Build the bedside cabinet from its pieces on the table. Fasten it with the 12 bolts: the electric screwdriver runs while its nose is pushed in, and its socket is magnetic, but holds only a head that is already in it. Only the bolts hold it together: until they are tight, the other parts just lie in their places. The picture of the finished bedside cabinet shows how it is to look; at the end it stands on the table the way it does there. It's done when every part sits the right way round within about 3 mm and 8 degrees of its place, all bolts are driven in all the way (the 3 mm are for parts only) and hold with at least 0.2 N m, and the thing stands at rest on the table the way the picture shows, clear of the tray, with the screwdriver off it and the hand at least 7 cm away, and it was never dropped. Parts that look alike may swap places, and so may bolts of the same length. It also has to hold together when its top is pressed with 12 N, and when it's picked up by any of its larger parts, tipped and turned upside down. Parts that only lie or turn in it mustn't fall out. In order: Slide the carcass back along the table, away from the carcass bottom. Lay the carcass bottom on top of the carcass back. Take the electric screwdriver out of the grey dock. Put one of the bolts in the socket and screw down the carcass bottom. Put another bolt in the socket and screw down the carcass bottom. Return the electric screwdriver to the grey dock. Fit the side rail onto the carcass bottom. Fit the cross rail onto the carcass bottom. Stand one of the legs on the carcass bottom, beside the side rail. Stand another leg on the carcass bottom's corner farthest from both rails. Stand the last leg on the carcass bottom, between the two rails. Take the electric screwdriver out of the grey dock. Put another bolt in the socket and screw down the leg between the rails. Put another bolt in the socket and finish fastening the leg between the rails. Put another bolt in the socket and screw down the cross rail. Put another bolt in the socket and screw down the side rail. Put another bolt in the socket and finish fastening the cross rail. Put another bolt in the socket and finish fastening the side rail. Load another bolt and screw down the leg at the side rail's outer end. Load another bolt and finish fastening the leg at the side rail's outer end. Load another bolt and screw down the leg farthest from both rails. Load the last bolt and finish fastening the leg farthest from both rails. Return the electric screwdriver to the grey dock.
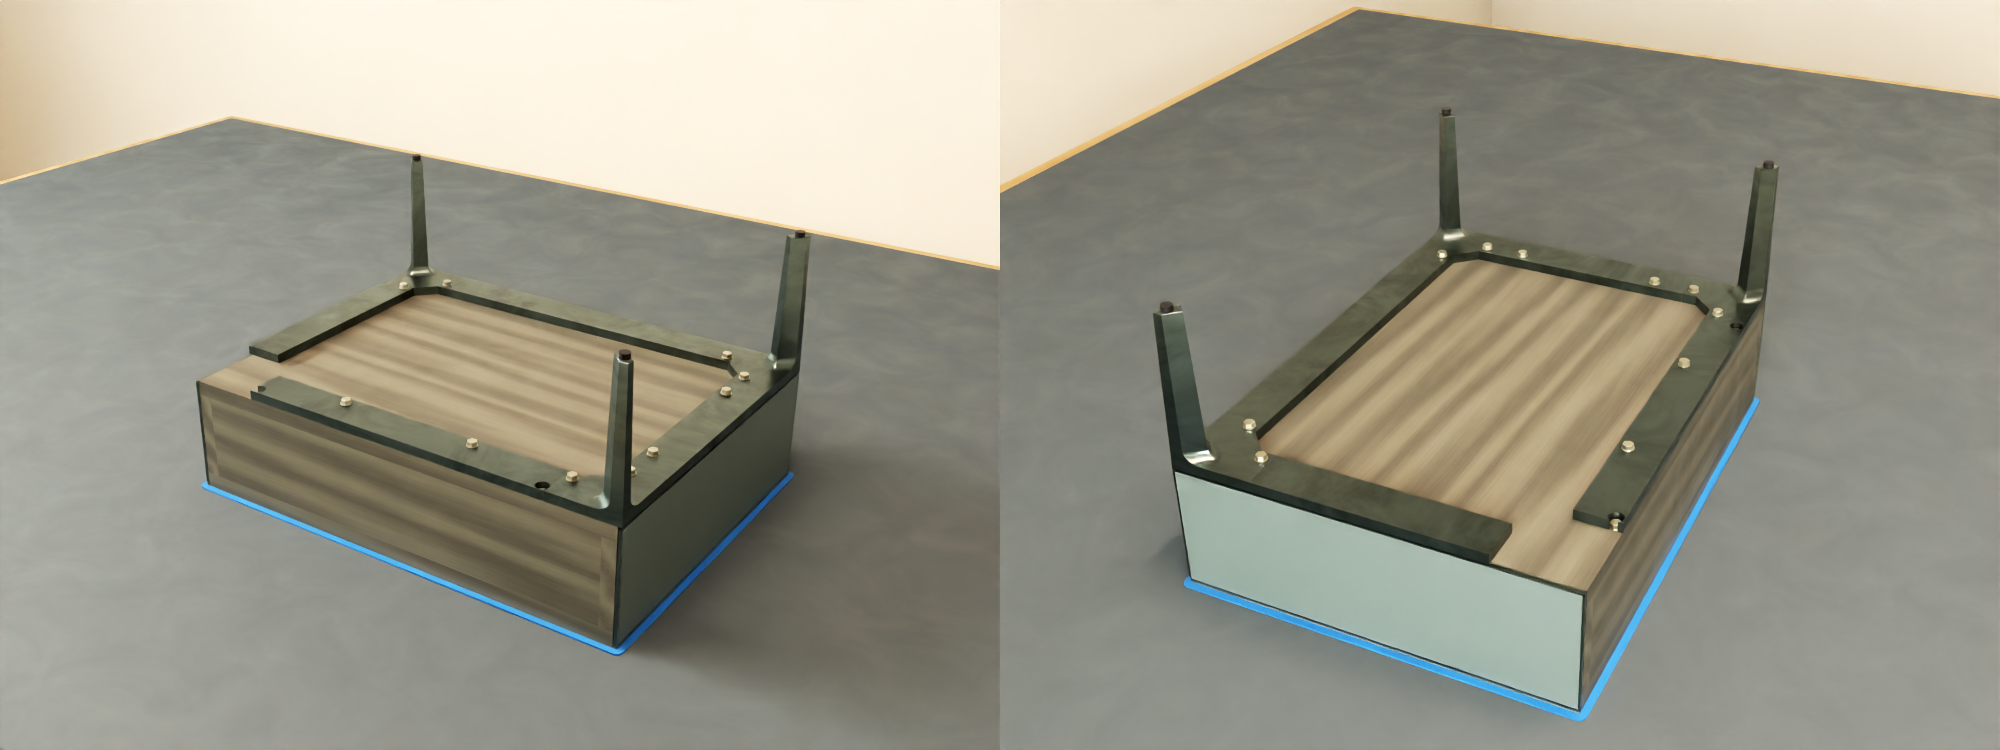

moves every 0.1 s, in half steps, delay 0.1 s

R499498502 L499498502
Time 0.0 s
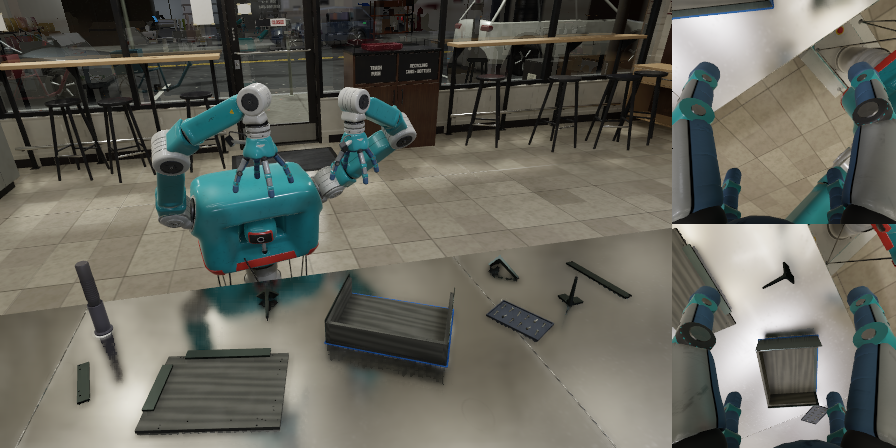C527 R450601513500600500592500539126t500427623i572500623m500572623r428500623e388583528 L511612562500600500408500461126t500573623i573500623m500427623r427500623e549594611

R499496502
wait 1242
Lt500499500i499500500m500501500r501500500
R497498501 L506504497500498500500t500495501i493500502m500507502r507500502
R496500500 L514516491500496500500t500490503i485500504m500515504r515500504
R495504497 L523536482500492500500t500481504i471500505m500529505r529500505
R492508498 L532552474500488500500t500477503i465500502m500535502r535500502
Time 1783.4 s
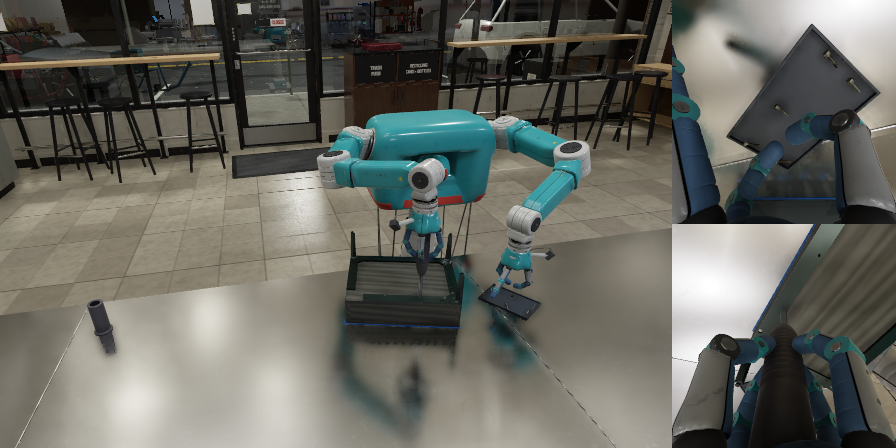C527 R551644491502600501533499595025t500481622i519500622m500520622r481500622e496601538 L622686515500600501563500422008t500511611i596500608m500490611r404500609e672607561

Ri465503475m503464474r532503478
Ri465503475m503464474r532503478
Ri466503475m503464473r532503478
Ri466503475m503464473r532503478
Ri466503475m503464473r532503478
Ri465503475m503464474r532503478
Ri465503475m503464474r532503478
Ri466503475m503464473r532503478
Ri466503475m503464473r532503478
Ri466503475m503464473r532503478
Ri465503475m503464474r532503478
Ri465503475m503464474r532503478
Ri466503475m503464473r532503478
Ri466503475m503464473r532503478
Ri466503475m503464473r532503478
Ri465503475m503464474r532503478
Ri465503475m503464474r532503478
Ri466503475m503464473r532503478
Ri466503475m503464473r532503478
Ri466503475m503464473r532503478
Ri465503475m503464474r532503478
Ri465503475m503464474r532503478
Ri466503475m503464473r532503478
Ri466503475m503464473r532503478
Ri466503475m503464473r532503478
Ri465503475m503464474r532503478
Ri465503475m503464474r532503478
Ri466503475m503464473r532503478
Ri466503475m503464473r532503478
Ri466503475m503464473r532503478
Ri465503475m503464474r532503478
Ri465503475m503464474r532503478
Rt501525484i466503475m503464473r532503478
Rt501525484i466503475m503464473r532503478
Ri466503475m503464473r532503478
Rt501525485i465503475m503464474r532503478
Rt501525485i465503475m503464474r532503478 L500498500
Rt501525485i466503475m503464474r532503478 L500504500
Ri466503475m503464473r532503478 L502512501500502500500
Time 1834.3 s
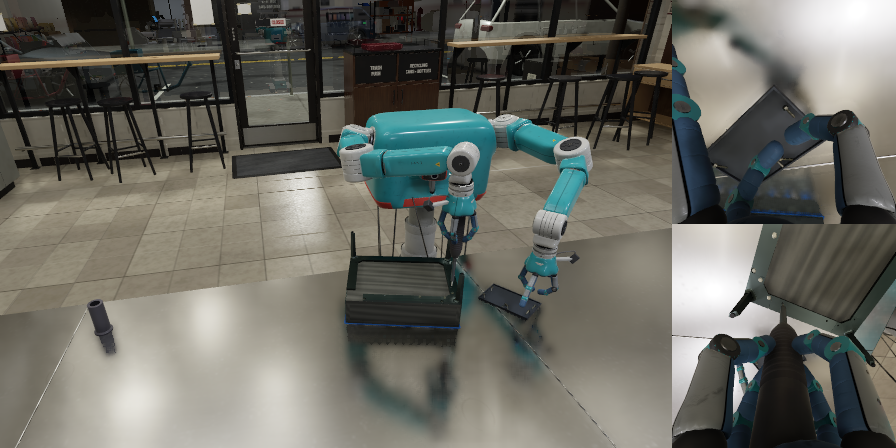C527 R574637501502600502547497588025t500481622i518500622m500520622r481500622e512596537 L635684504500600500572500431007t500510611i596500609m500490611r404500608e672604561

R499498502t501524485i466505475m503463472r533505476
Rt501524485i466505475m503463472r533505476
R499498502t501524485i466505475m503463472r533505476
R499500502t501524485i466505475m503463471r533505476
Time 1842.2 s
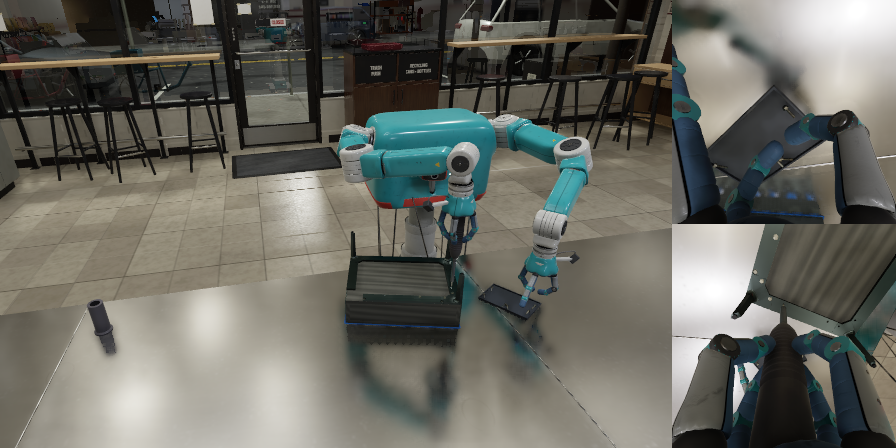C527 R574637500502600502548497588025t500481622i518500622m500520622r481500622e512596537 L635684504500600500572500431007t500510611i596500609m500490611r404500608e672604561

Rt501524485i466505475m503463472r533505476
Rt501524485i466505475m503463472r533505476
Rt501524485i466505475m503463472r533505476
Rt501524485i466505475m503463471r533505476
Rt501524485i466505475m503463471r533505476
Rt501524485i466505475m503463472r533505476
Rt501524485i466505475m503463472r533505476
Rt501524485i466505475m503463472r533505476
Rt501524485i466505475m503463471r533505476
Rt501524485i466505475m503463471r533505476
Rt501524485i466505475m503463472r533505476
Rt501524485i466505475m503463472r533505476
Rt501524485i466505475m503463472r533505476
Rt501524485i466505475m503463471r533505476
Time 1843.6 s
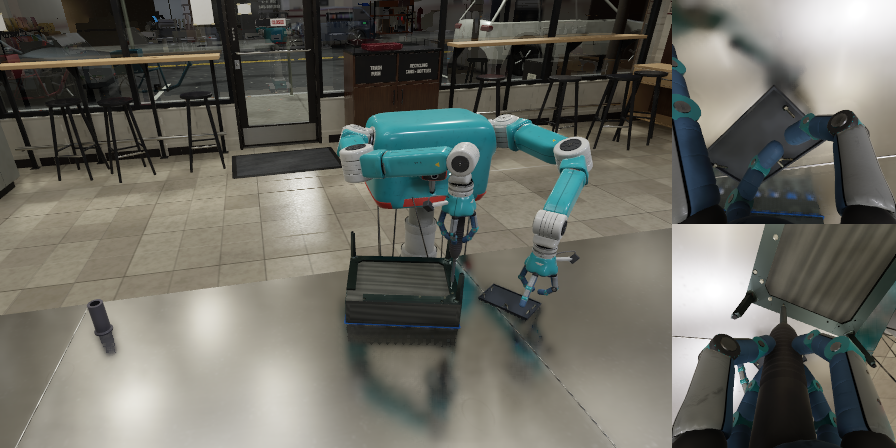C527 R574637500502600502548497588025t500481622i518500622m500520622r481500622e512596537 L635684504500600500572500431007t500510611i596500609m500490611r404500608e672604561

Rt501524485i466505475m503463471r533505476
Rt501524485i466505475m503463472r533505476
Rt501524485i466505475m503463472r533505476
Rt501524485i466505475m503463472r533505476
R501498503i466505476m503463472r533505477
R501502503t501524485i466505475m503463471r533505476
R498502504t501524485i466505475m503463471r533505476
R498498504t501524485i466505475m503463472r533505476
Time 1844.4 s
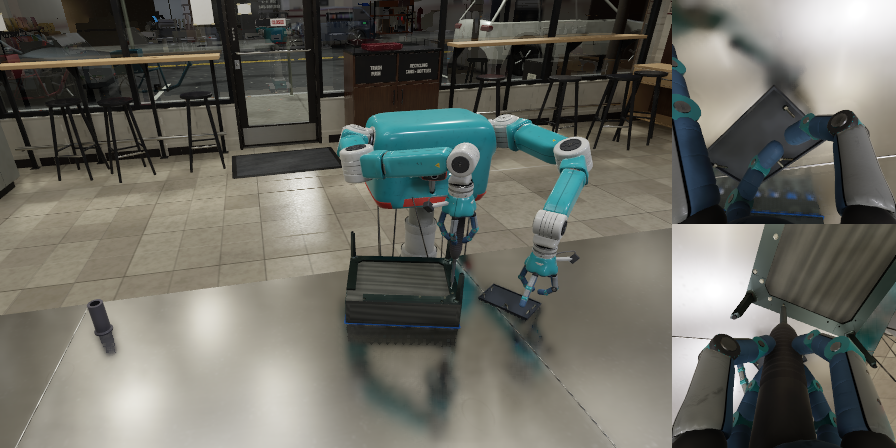C527 R574638500502600502547497588025t500481622i518500622m500520622r481500622e512597537 L635684504500600500572500431007t500510611i596500609m500490611r404500608e672604561

R501498503t501524485i466505475m503463472r533505476
R501498503t501524485i466505475m503463472r533505476
R501498503i466505476m503463472r533505477
R499500502t501524485i466505475m503463472r533505476
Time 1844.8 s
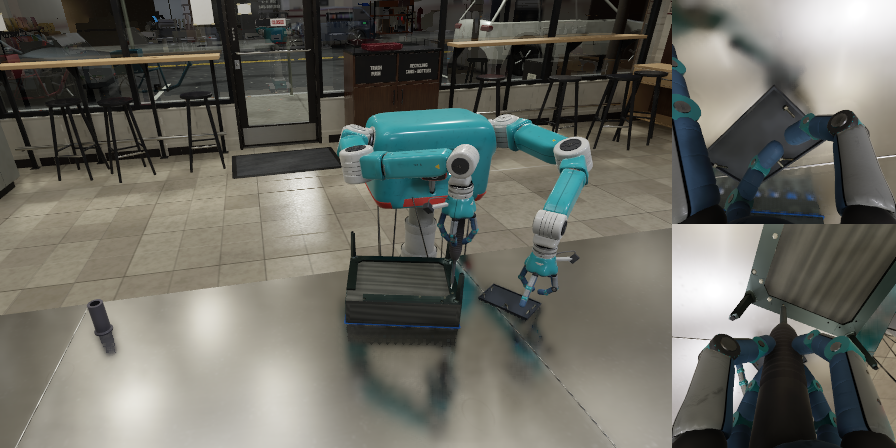C527 R574638501503600502548497588025t500481622i518500622m500520622r481500622e512597537 L635684504500600500572500431007t500510611i596500609m500490611r404500608e672604561

R499502502t501524485i466505475m503463472r533505476
R499506502t501524485i466505475m503463472r533505476
R499494502t501524485i466505475m503463472r533505476
Rt501524485i466505475m503464472r533505476
Rt501524485i466505475m503463472r533505476
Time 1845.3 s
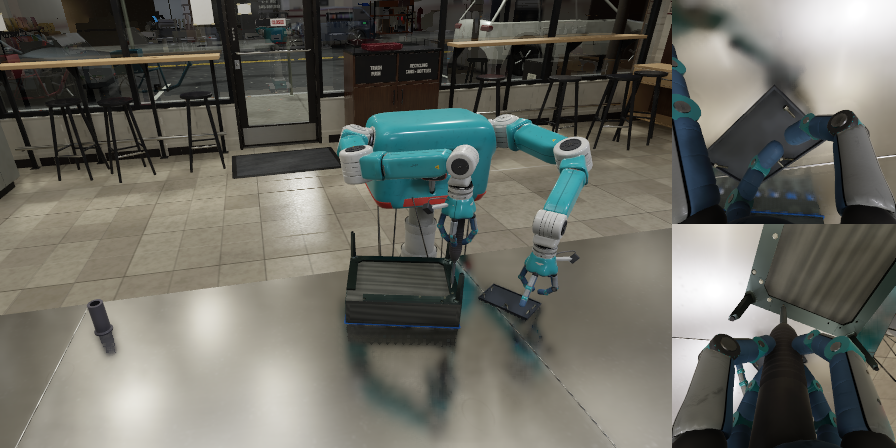C527 R574638501503600502548497588025t500481622i518500622m500520622r481500622e512597537 L635684504500600500572500431007t500510611i596500609m500490611r404500608e672605561

Rt501524485i466505475m503463471r533505476
Rt501524485i466505475m503463471r533505476
Rt501524485i466505475m503463472r533505476
Rt501524485i466505475m503463472r533505476
Rt501524485i466505475m503463472r533505476
Ri466505476m503463472r533505477
Ri466505476m503463472r533505477
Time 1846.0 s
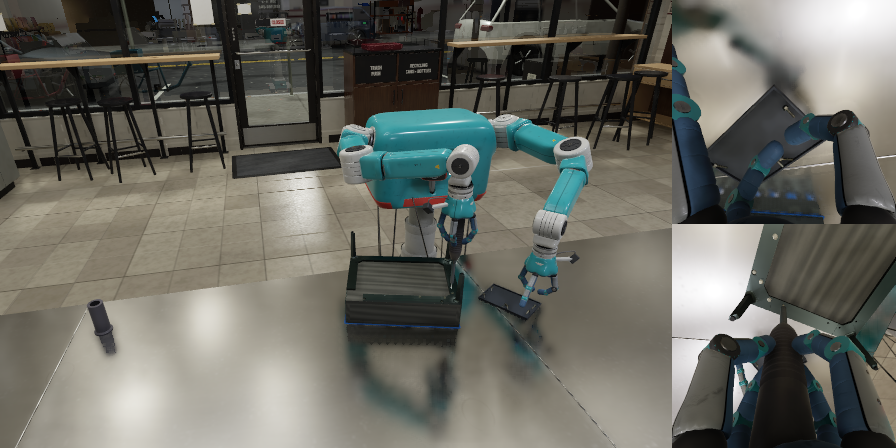C527 R574638500502600502548497588025t500481622i518500622m500520622r481500622e512597537 L635684504500600500572500431007t500510611i596500609m500490611r404500608e672604561

R499492502t501524485i466505475m503463472r533505476
R499488502t501524485i466505475m503463472r533505476
R501486503t501524485i466505475m503463472r533505476
R501488503t501524485i466505475m503463472r533505476
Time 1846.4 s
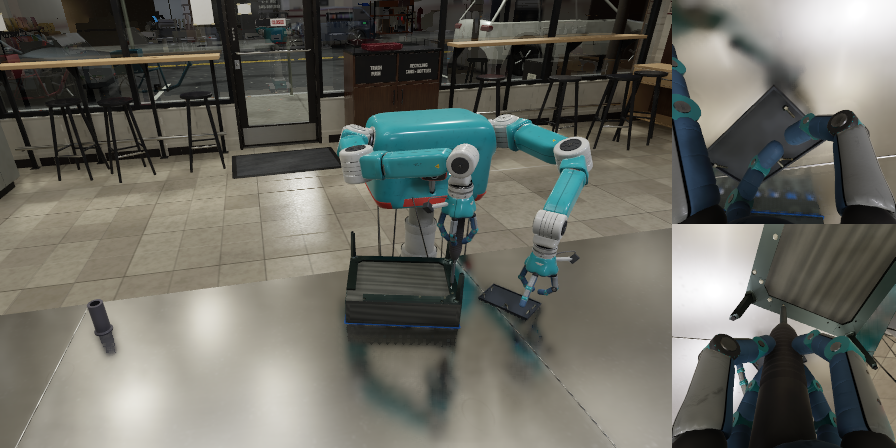C527 R574637500503600502548497588025t500481622i518500622m500520622r481500622e512597537 L635684504500600500572500431007t500510611i596500609m500490611r404500608e672604561

R499490502t501524485i466505475m503463472r533505476
Rt501524485i466505475m503463472r533505476
Rt501524485i466505475m503463472r533505476
Rt501524485i466505475m503463472r533505476
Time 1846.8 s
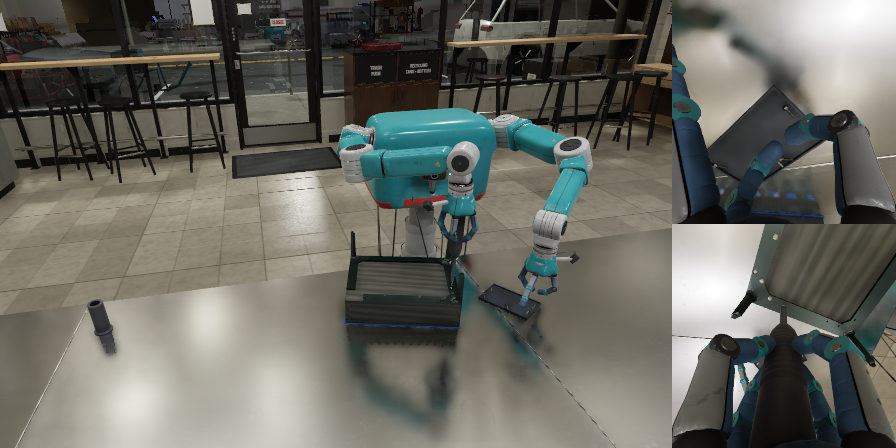C527 R574637500502600502548497588025t500481622i518500622m500520622r481500622e512596537 L635684504500600500572500431007t500510611i596500609m500490611r404500608e672604561

Rt501524485i466505475m503463472r533505476
Rt501524485i466505475m503463472r533505476
Rt501524485i466505475m503463472r533505476
Rt501524485i466505475m503463472r533505476
Rt501524485i466505475m503463472r533505476
Rt501524485i466505475m503463472r533505476
Rt501524485i466505475m503463472r533505476
Rt501524485i466505475m503463472r533505476
Rt501524485i466505475m503463472r533505476
Rt501524485i466505475m503463472r533505476
Rt501524485i466505475m503463472r533505476
Rt501524485i466505475m503463472r533505476
Rt501524485i466505475m503463472r533505476
Rt501524485i466505475m503463472r533505476
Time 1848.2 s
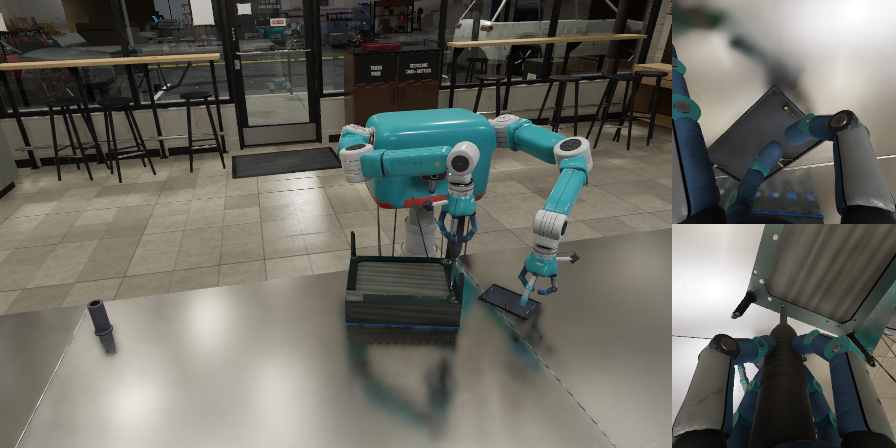C527 R574637500502600502548497588025t500481622i518500622m500520622r481500622e512596537 L635684504500600500572500431007t500510611i596500609m500490611r404500608e672604561

Rt501524485i466505475m503463472r533505476
Rt501524485i466505475m503463472r533505476
Rt501524485i466505475m503463472r533505476
Rt501524485i466505475m503463472r533505476
R501498503t501524485i466505475m503463472r533505476
R498502504t501524485i466505475m503463472r533505476
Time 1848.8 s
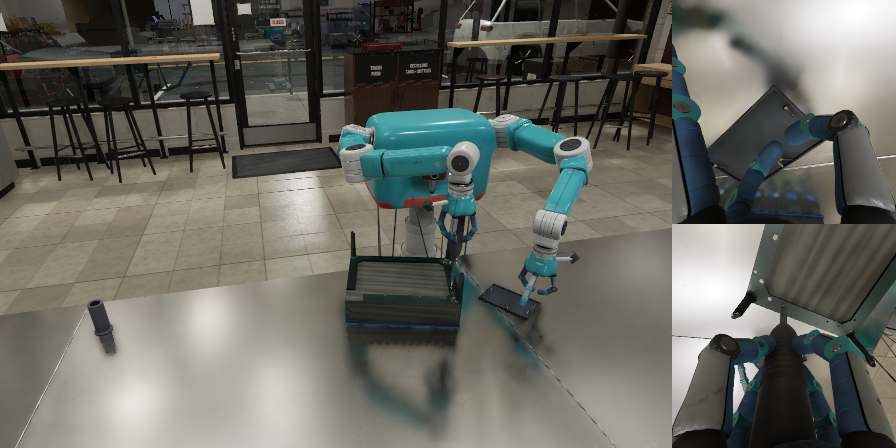C527 R574637500503600502548497588025t500481622i518500622m500520622r481500622e512596537 L635684504500600500572500431007t500510611i596500609m500490611r404500608e672604561

R496504503t501524485i466505475m503463472r533505476
R497502501t501524485i466505475m503463472r533505476
Rt501524485i466505475m503463472r533505476
R501498503t501524485i466505475m503463472r533505476
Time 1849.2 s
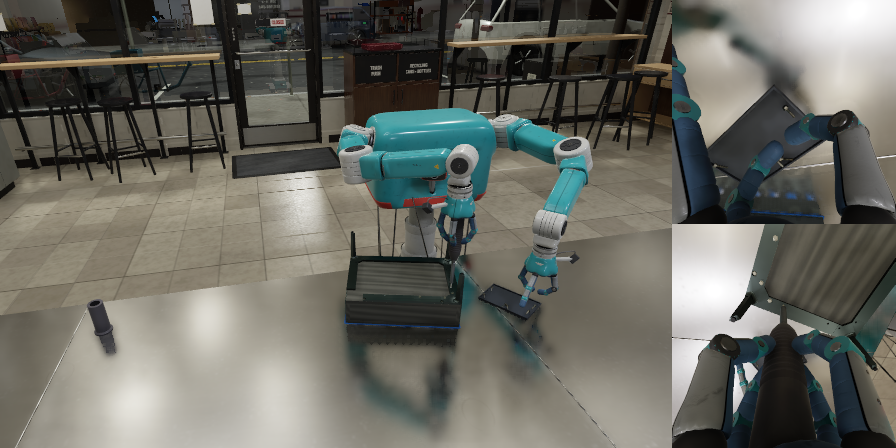C527 R574638500502600502548497588025t500481622i518500622m500520622r481500622e512597537 L635684504500600500572500431007t500510611i596500609m500490611r404500608e672604561

Rt501524485i466505475m503463472r533505476
R501498503t501524485i466505475m503463472r533505476
R501498503t501524485i466505475m503463472r533505476
R501502503t501524485i466505475m503463472r533505476
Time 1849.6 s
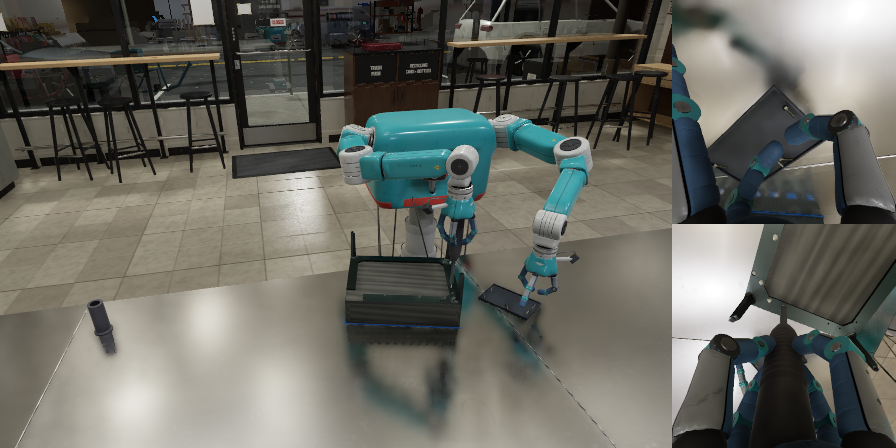C527 R574639500502600502548497588025t500481622i518500622m500520622r481500622e512598537 L635684504500600500572500431007t500510611i596500609m500490611r404500608e672604561

R499502502t501524485i466505475m503463472r533505476
R499502502t501524485i466505475m503463472r533505476
R499500502t501524485i466505475m503463472r533505476
R499500502t501524485i466505475m503463472r533505476
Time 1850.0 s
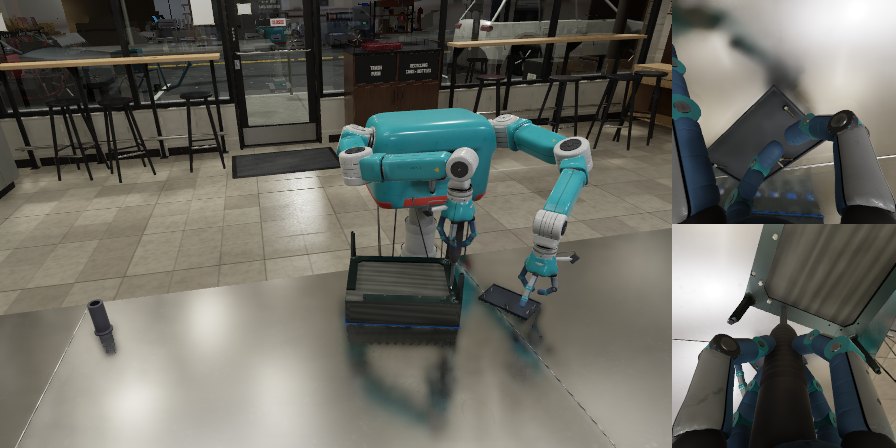C527 R574641500502600502548497588025t500481622i518500622m500520622r481500622e512599537 L635684504500600500572500431007t500510611i596500609m500490611r404500608e672604561

R499500502t501524485i466505475m503463472r533505476
Rt501524485i466505475m503463472r533505476
Rt501524485i466505475m503464472r533505476
Rt501524485i466505475m503463472r533505476
Rt501524485i466505475m503463472r533505476
Rt501524485i466505475m503464472r533505476
Rt501524485i466505475m503464472r533505476
Rt501524485i466505475m503464472r533505476
Rt501524485i466505475m503464472r533505476
Ri466505476m503464473r533505477
R501502503i466505476m503464473r533505477
R501506503t501524485i466505475m503464472r533505476
R499508502t501524485i466505475m503464472r533505476
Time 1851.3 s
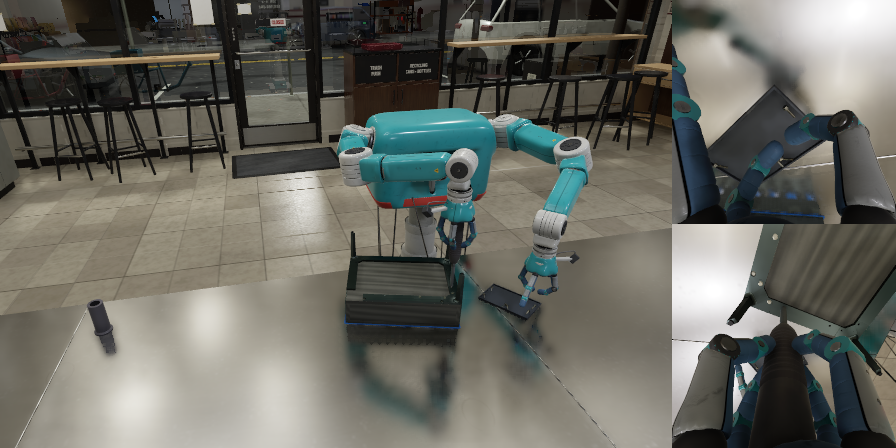C527 R574641500503600502548497588025t500481622i518500622m500520622r481500622e511599537 L635684504500600500572500431007t500510611i596500609m500490611r404500608e672604561

R499508502t501524485i466505475m503464472r533505476
R499508502t501524485i466505475m503464473r533505476
Ri466505476m503464474r533505477
Ri466505476m503464474r533505477
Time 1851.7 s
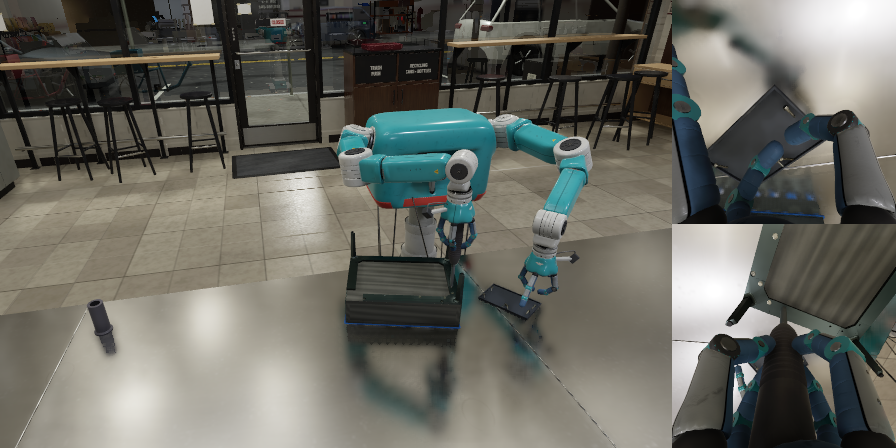C527 R574642500503600502548497588025t500481622i518500622m500520622r481500622e511599537 L635684504500600500572500431007t500510611i596500609m500490611r404500608e672605561

Rt501524485i466505475m503464473r533505476
Rt501524485i466505475m503464473r533505476
R499508502t501524485i466505475m503464473r533505476e500520500
R499510502i466505476m503464474r533505477
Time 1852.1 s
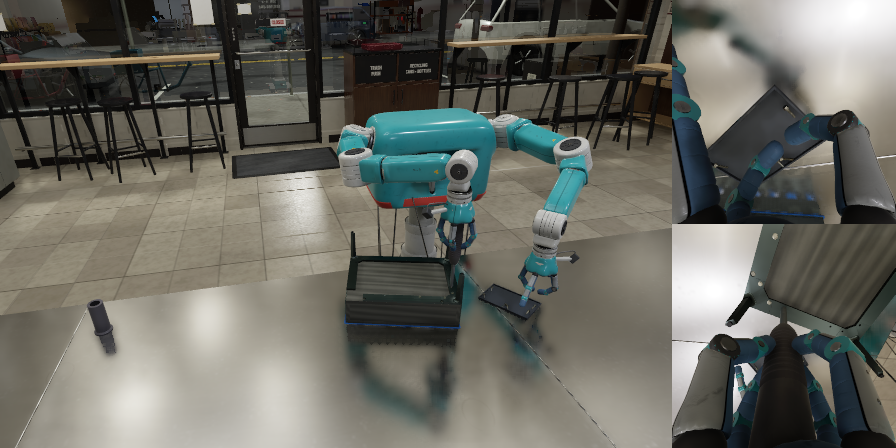C527 R574642500503600502548497588025t500481622i518500622m500520622r481500622e511599537 L635684504500600500572500431007t500510611i596500609m500490611r404500608e672605561

Ri466505476m503464474r533505477
R501510503500500500500i466505476m503464474r533505477
R501512503i466505476m503464474r533505477
Rt501524485i466505476m503464473r533505476
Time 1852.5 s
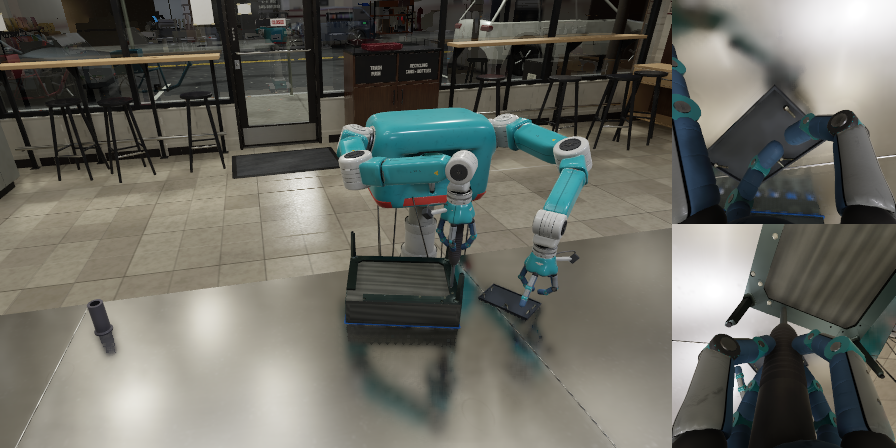C527 R574642500503600502548497588025t500481622i519500622m500520622r481500622e512601537 L635684504500600500572500431007t500510611i596500609m500490611r404500608e672604561

Rt501524485i466505476m503464473r533505476
Rt501524485i466505476m503464473r533505476
R499512502t501524485i466505476m503465474r532505476
Rt501524485i466505476m503465474r532505476
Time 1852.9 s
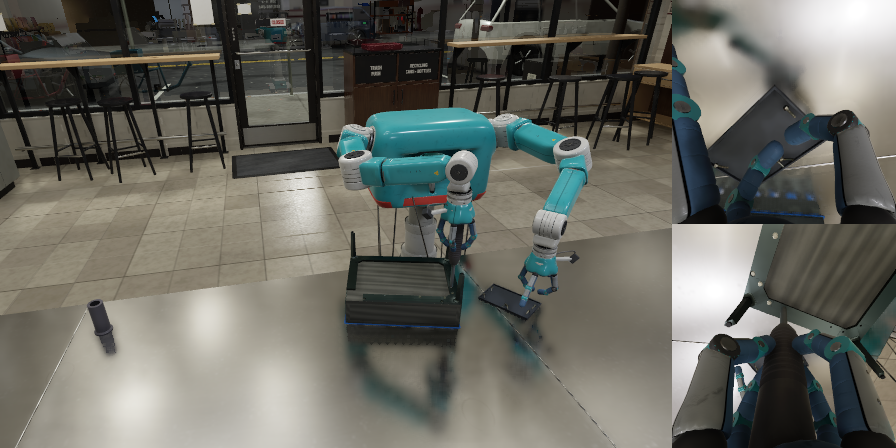C527 R574642501503600502548497588025t500481622i519500622m500520622r481500622e512601537 L635684504500600500572500431007t500510611i596500609m500490611r404500608e672604561

Rt501524486i466505477m503464474r532505477
Rt501524485i466505476m503464473r532505477
Rt501524485i466505476m503464474r532505477
R499512502t501524485i466505476m504465474r532505477
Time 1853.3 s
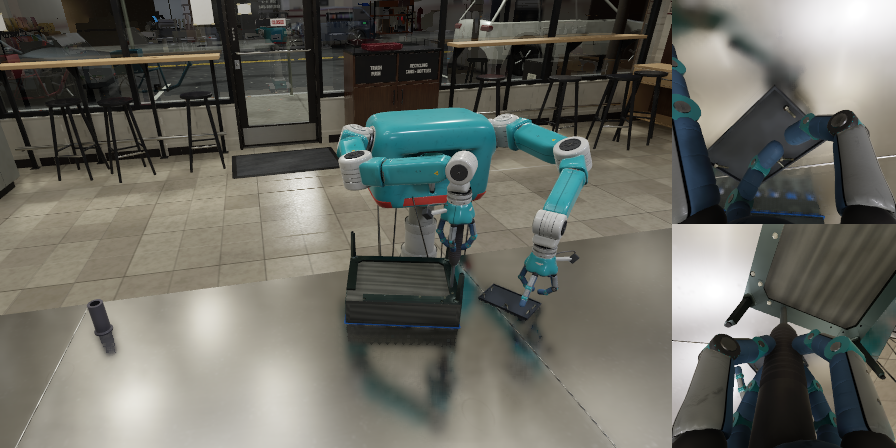C527 R574643501503600502548497588025t500481622i518500622m500520622r481500622e512602537 L635684504500600500572500431007t500510611i596500609m500490611r404500608e672604561

Rt501524485i466505476m504464474r532505477
Rt501524485i466505476m503464474r532505477
Ri466505476m503464474r532505477
Rt501524485i466505476m504464474r532505477
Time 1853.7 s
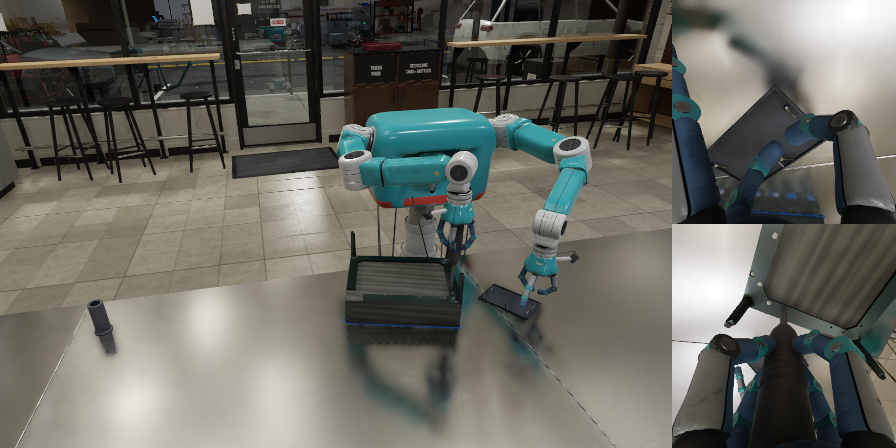C527 R574643501503600502548497588025t500481622i518500622m500520622r481500622e512602537 L635684504500600500572500431007t500510611i596500609m500490611r404500608e672604561

Rt501524485i466505476m504464474r532505477
R499512502t501524485i466505476m504464474r532505477
Rt501524485i466505476m504464474r532505477
Rt501524485i466505476m504464474r532505477
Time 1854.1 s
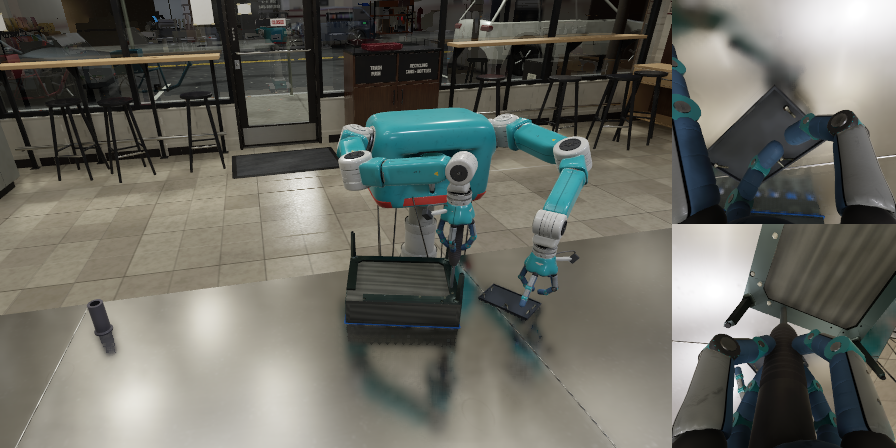C527 R574643501503600502548497588025t500481622i518500622m500520622r481500622e511602537 L635684504500600500572500431007t500510611i596500609m500490611r404500608e672604561

Rt501524485i466505476m504464474r532505477
Rt501524485i466505476m504464474r532505477
R500512500t501524485i466505476m504464474r532505477
Rt501524485i466505476m504464474r532505477
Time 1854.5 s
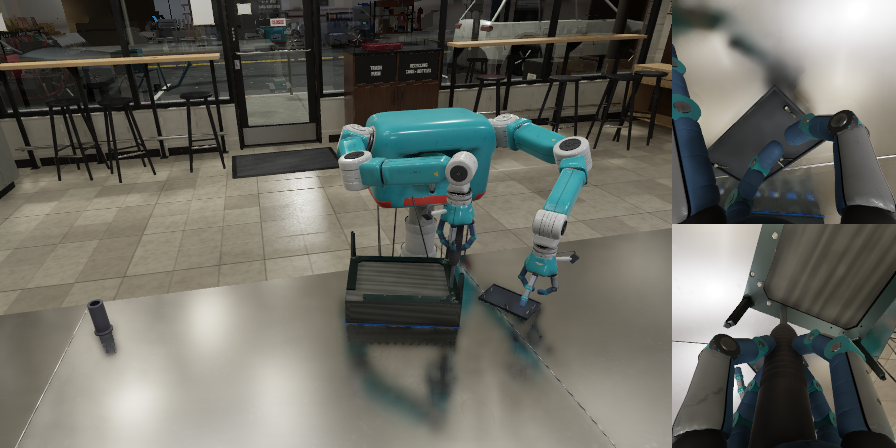C527 R574643501503600502548497588025t500481622i518500622m500520622r481500622e512602537 L635684504500600500572500431007t500510611i596500609m500490611r404500608e672604561

Rt501524485i466505476m504465474r532505477
Rt501524485i466505476m504465474r532505477
R499512502t501524485i466505476m504464474r532505477
Rt501524485i466505476m504464474r532505477
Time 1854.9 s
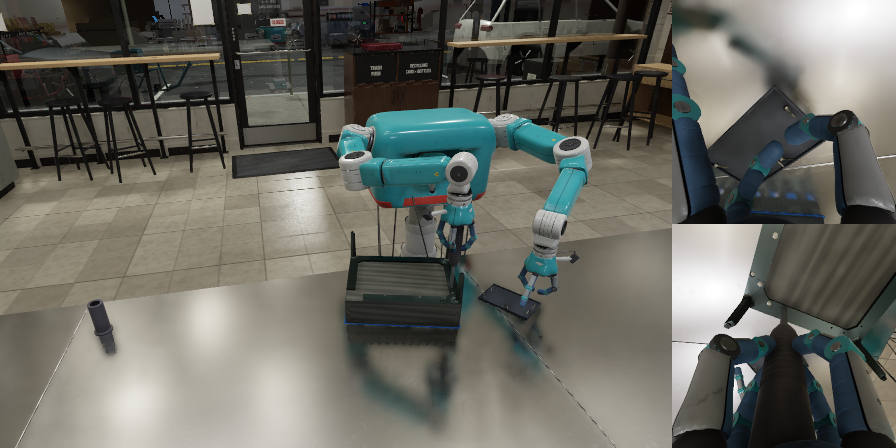C527 R574643500503600502547497588025t500481622i519500622m500520622r481500622e512602537 L635684504500600500572500431007t500510611i596500609m500490611r404500608e672604561

Rt501524485i466505476m504464474r532505477
Rt501524485i466505476m504464474r532505477
Rt501524485i466505476m504465474r532505477
Rt501524485i466505476m504465474r532505477
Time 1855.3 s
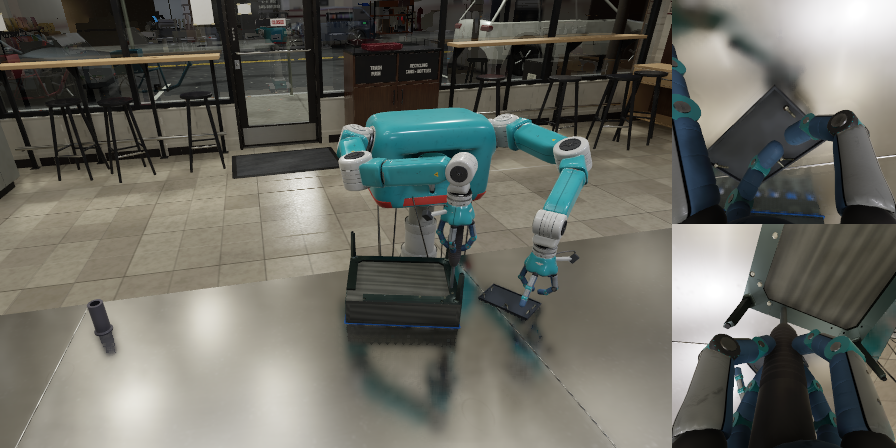C527 R574643500503600502547497588025t500481622i519500622m500520622r481500622e512602537 L635684504500600500572500431007t500510611i596500609m500490611r404500608e672604561

R499512502t501524485i466505476m504464474r532505477
Rt501524485i466505476m504464474r532505477
Rt501524485i466505476m504464474r532505477
Rt501524485i466505476m504464474r532505477
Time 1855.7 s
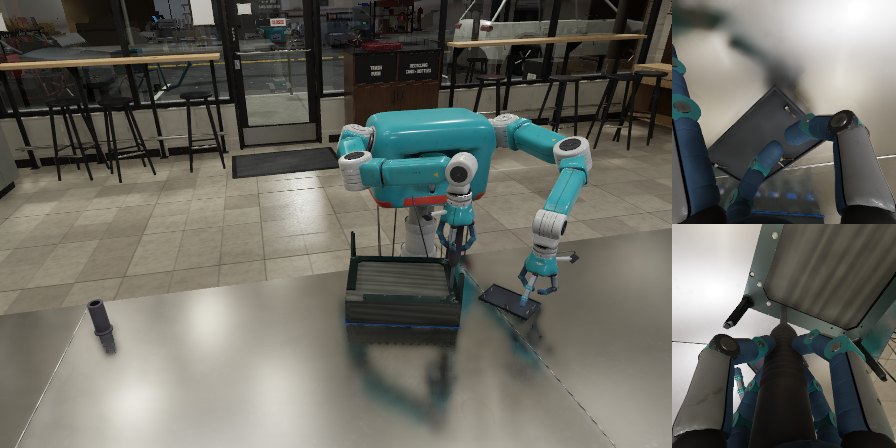C527 R574643501503600502547497588025t500481622i518500622m500520622r481500622e511602537 L635684504500600500572500431007t500510611i596500609m500490611r404500608e672604561

Rt501524485i466505477m504465474r532505477
R500512500t501524485i466505476m504464474r532505477
Rt501524485i466505476m504464474r532505477
Rt501524485i466505476m504465474r532505477
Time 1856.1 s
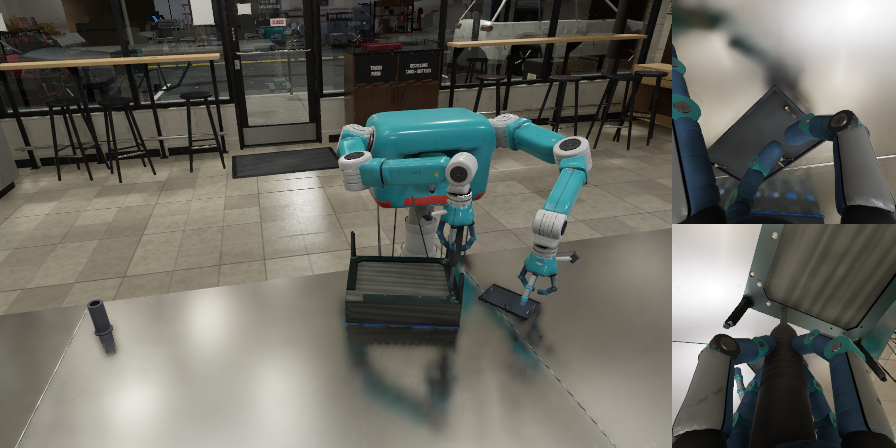C527 R574644501503600502547497588025t500481622i519500622m500520622r481500622e512602537 L635684504500600500572500431007t500510611i596500609m500490611r404500608e672604561

Rt501524485i466505476m504465474r532505477
Rt501524485i466505476m504465474r532505477
R499512502t501524485i466505476m504464474r532505477
Rt501524485i466505476m504464474r532505477
Rt501524485i466505476m504464474r532505477
Rt501524485i466505476m504465474r532505477
Rt501524485i466505476m504465474r532505477
Rt501524485i466505476m504464474r532505477
Rt501524485i466505476m504464473r532505477
Rt501524485i466505476m504464474r532505477
Rt501524485i466505476m504465474r532505477
Rt501524485i466505476m504465474r532505477
Rt501524485i466505476m504464474r532505477
Rt501524485i466505476m504464474r532505478
Rt501524485i466505476m504464474r532505477
Rt501524485i466505476m504465474r532505477
Rt501524485i466505476m504465474r532505477
Rt501524485i466505476m504464474r532505478
Rt501524485i466505476m504464474r532505478
Rt501524485i466505476m504464474r532505478
Rt501524485i466505476m504465474r532505478
Rt501524485i466505476m504465474r532505478
Rt501524485i466505476m504464474r532505478
Rt501524485i466505476m504464474r532505478
Rt501524485i466505476m504464474r532505478
Rt501524485i466505476m504465474r532505478
Rt501524485i466505476m504465474r532505478
Rt501524485i466505476m504464474r532505478
Rt501524485i466505476m504464474r532505478
Rt501524485i466505476m504464474r532505478
Rt501524485i466505476m504465474r532505478
Rt501524485i466505476m504465474r532505478
Rt501524485i466505476m504464474r532505478
Rt501524485i466505476m504464474r532505478
Rt501524485i466505476m504464474r532505478
Rt501524485i466505476m504465474r532505478
Rt501524485i466505476m504465474r532505478
Rt501524485i466505476m504464474r532505478
Rt501524485i466505476m504464474r532505478
Rt501524485i466505476m504464474r532505478
Rt501524485i466505476m504465474r532505478
Rt501524485i466505476m504465474r532505478
Rt501524485i466505476m504464474r532505478
Rt501524485i466505476m504464474r532505478
Rt501524485i466505476m504464474r532505478
Rt501524485i466505476m504465474r532505478
Rt501524485i466505476m504465474r532505478
Rt501524485i466505476m504464474r532505478
Rt501524485i466505476m504464474r532505478
Rt501524485i466505476m504464474r532505478
Rt501524485i466505476m504465474r532505478
Rt501524485i466505476m504465474r532505478
Rt501524485i466505476m504464474r532505478
Rt501524485i466505476m504464474r532505478
Rt501524485i466505476m504464474r532505478
Rt501524485i466505476m504465474r532505478
Rt501524485i466505476m504465474r532505478
Rt501524485i466505476m504464474r532505478
Rt501524485i466505476m504464474r532505478
Rt501524485i466505476m504464474r532505478
Rt501524485i466505476m504465474r532505478 L500498500
Rt501524485i466505476m504465474r532505478 L500502500500502500500
Rt501524485i466505476m504464474r532505478 L498510499500506500500
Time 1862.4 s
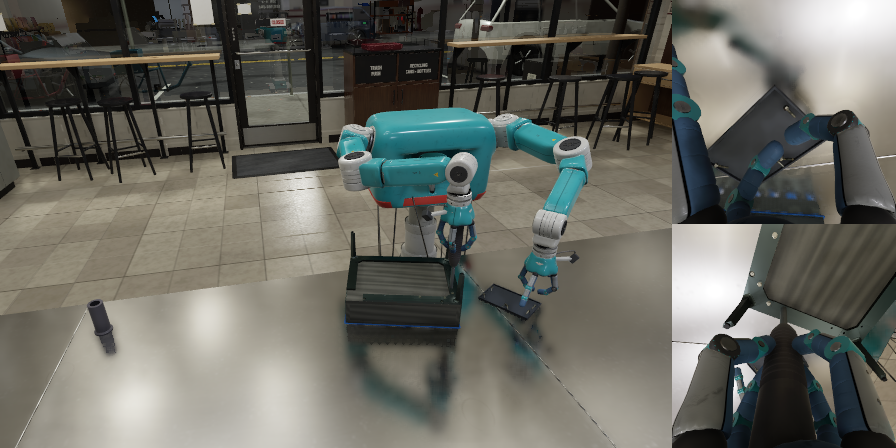C527 R574644501503600502548497588025t500481622i519500622m500520622r481500622e511602537 L635685504500600500572500431007t500510611i596500609m500490611r404500608e672605561

Ri466505476m504464474r532505479 L501520498500512500500
Rt501524485i466505476m504464474r532505478 L503528499500516500500
Rt501524485i466505475m504465474r532505478 L502534501500516500500
Rt501524485i466505475m504465474r532505478 L500532500500514500500
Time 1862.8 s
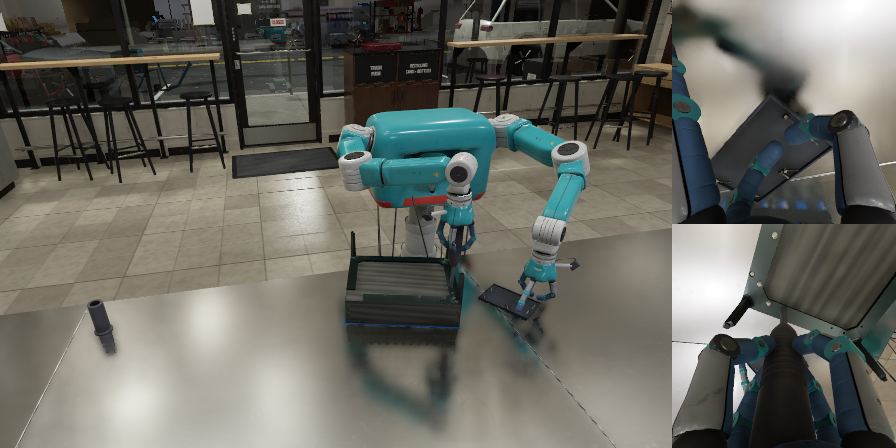C527 R574644501503600502548497588025t500481622i519500622m500520622r481500622e511602537 L635690504500600500565500424007t500510611i596500609m500490611r404500608e671608561

Rt501524485i466505476m504464474r532505478 L500526500500508500500
Rt501524485i466505476m504464473r532505478 L499520497500504500500
Rt501524485i466505476m504464474r532505478 L499512497
Rt501524485i466505476m504465474r532505478 L500508500
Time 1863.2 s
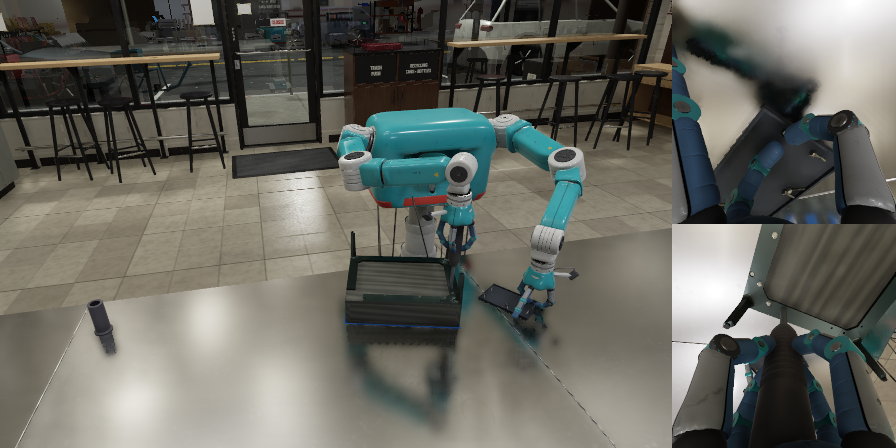C527 R574644501503600502548497588025t500481622i518500622m500520622r481500622e511602537 L635696504500600500561500421007t500510611i596500609m500490611r404500608e669613561

Rt501524485i466505476m504465474r532505478 L498502504
Rt501524485i466505476m504464474r532505478 L496500507
Rt501524485i466505476m504464473r532505478 L496500507t500501501
Rt501524485i466505476m504464474r532505478 L497502505
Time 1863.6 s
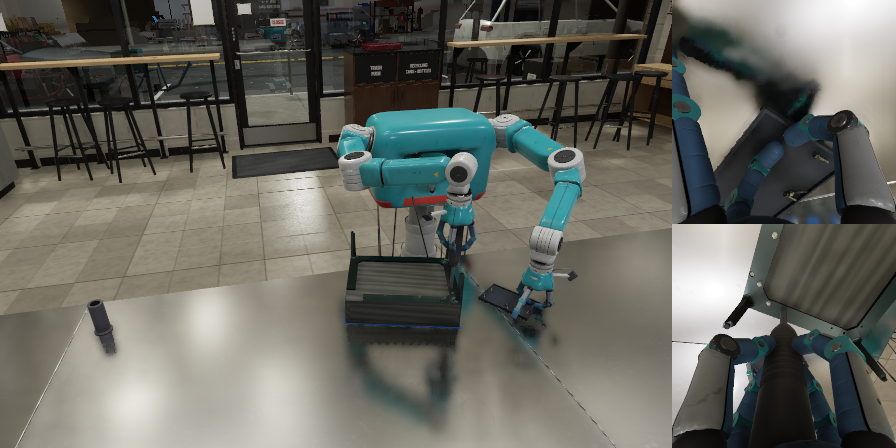C527 R574644501503600502548497588025t500481622i518500622m500520622r481500622e511602537 L635697505500600500561500421007t500510610i596500609m500490611r404500608e669613561

Rt501524485i466505476m504465474r532505478 L495502506
Rt501524485i466505476m504465474r532505478 L494504508
Rt501524485i466505476m504464474r532505478 L494504508t500502502
Rt501524485i466505476m504464473r532505478 L495504509
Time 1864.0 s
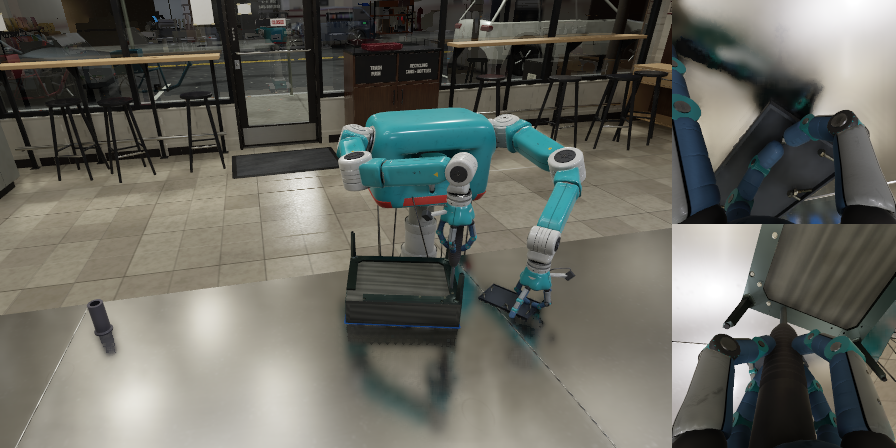C527 R574644501503600502548497588025t500481622i518500622m500520622r481500622e511602537 L634697506500600500561499421007t500510610i596500609m500490611r404500608e669613561

Rt501524485i466505476m504464474r532505478 L496502507
Rt501524485i466505476m504465474r532505478 L498502508
Rt501524485i466505476m504465474r532505478 L498502508m500499500
Rt501524485i466505476m504464474r532505478 L496500507
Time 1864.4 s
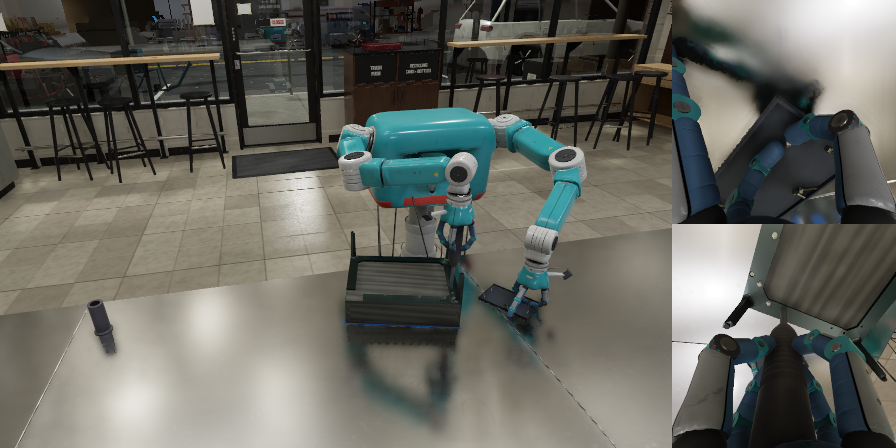C527 R574644501503600502548497588025t500481622i518500622m500520622r481500622e511602537 L633697507500600500561499421007t500511611i596500609m500490611r404500608e670612561

Rt501524485i466505476m504464473r532505478 L498496504
Rt501524485i466505476m504464474r532505478 L502492501
Rt501524485i466505476m504465474r532505478 L504486497
Rt501524485i466505476m504465474r532505478 L502482496500494500500t500500499
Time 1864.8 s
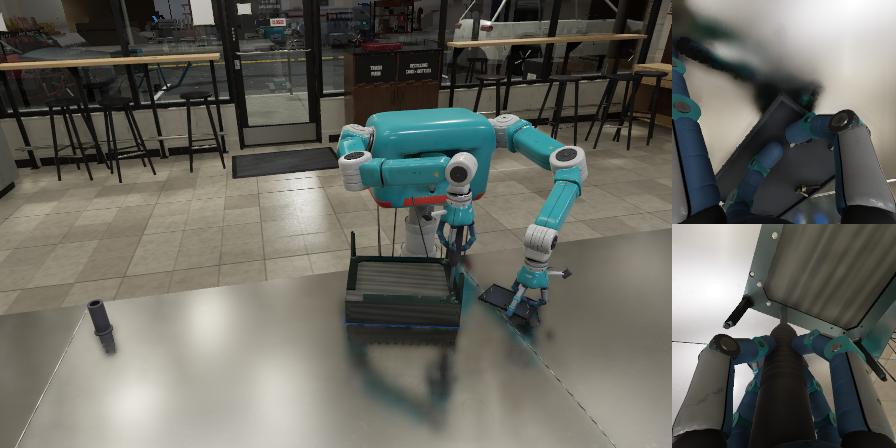C527 R574644501503600502548497588025t500481622i518500622m500520622r481500622e511602537 L633696508500600500561500421009t500511612i596500609m500489611r404500608e671611561

Rt501524485i466505476m504464474r532505478 L499482497500482500500t500499499
Rt501524485i466505476m504464473r532505478 L496482498500470500500
Rt501524485i466505476m504464474r532505478 L496484495500460500500
Rt501524485i466505476m504465474r532505478 L497484494500456500500
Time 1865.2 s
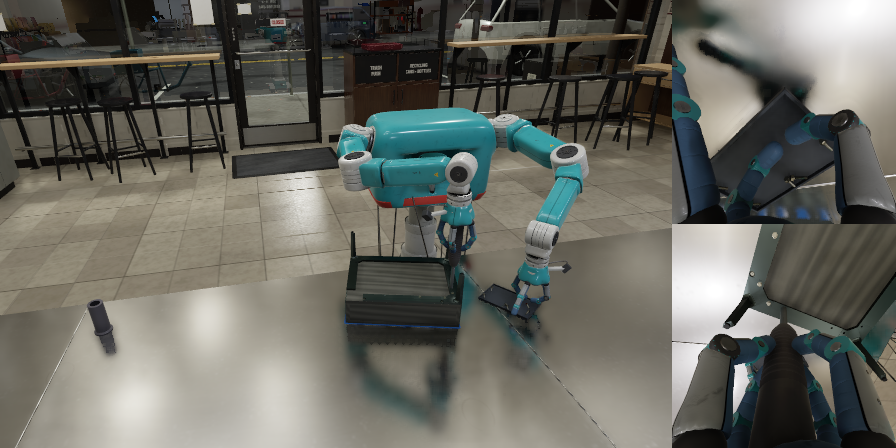C527 R574644501503600502548497588025t500481622i518500622m500520622r481500622e511602537 L633693507500600500576500435008t500511611i596500609m500489611r404500608e670609561

Rt501524485i466505476m504465474r532505478 L497486492500454500500
Rt501524485i466505476m504464474r532505478 L499488493500452500500
Rt501524485i466505476m504464473r532505478 L498488495500452500500
Rt501524485i466505476m504464474r532505478 L498486495500454500500
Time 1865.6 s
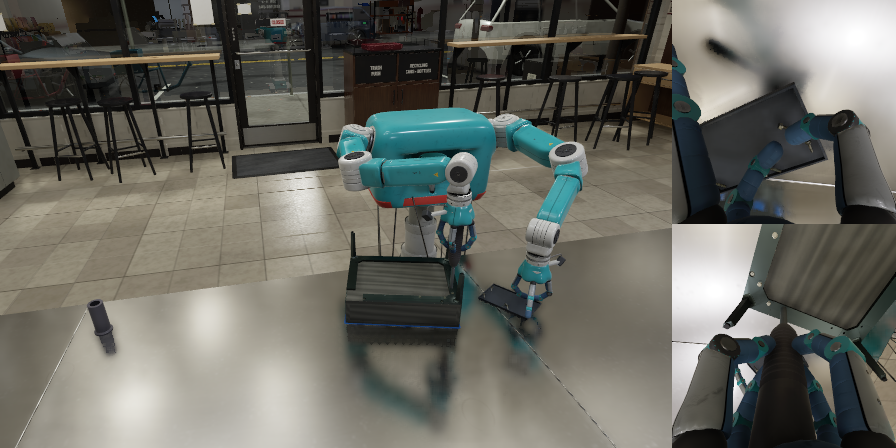C527 R574644501503600502548497588025t500481622i518500622m500520622r481500622e511602537 L632691505500600500594500466008t500511611i596500609m500489611r404500608e669608561

Rt501524485i466505476m504465474r531505478 L498486495500458500500
Rt501524485i466505476m504465474r531505478 L497488496500464500500
Rt501524485i466505476m504464474r531505479 L497490496500474500500
Rt501524485i466505476m504464474r532505479 L499492497500484500500
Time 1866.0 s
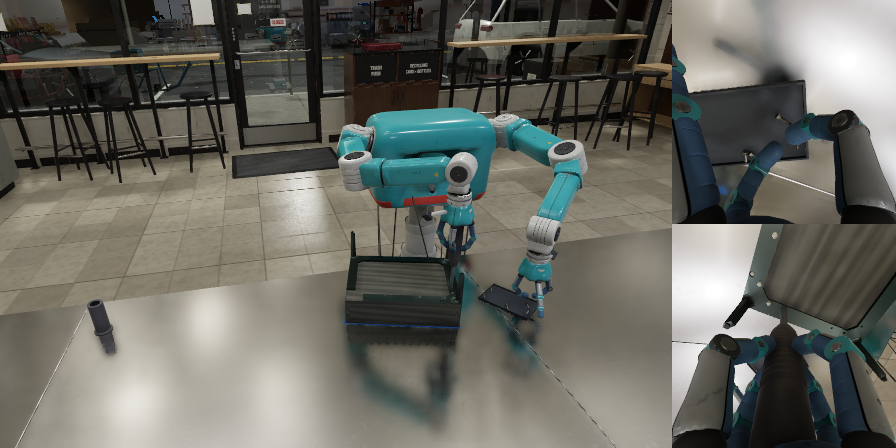C527 R574644501503600502548497588025t500481622i518500622m500520622r481500622e511602537 L632689504500600500600500493008t500511611i596500609m500489611r404500608e668607560

Rt501524485i466505476m504464474r532505479 L498496499
Rt501524485i466505476m504465474r532505478
Rt501524485i466505476m504465474r532505478
Rt501524485i466505476m504464474r532505478
Rt501524485i466505476m504464474r532505479
Rt501524485i466505476m504464474r532505479
Rt501524485i466505476m504465474r532505478
